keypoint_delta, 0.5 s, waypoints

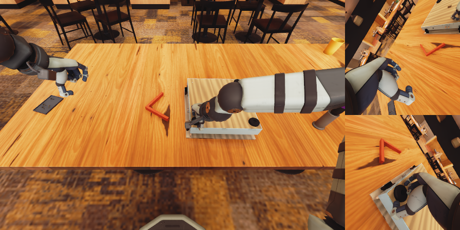R 94 479 366, 0 100 0, -21 0 98, 31, tips 12 9 91, 13 70 91, 5 36 57, -9 35 50. L -271 288 343, 1 100 0, -26 0 -97, 31, tips 13 -9 91, 13 -69 92, 5 -36 62, -8 -34 55. Base. Head 0 50. Camera 551, 0 77 64, 100 0 0

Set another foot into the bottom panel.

R501489500501501497499501505t500496500i500500500m500500505r500499504 L500500500499501496502501505t499500500i500499499m500500500r500500500 B500501500 E500502
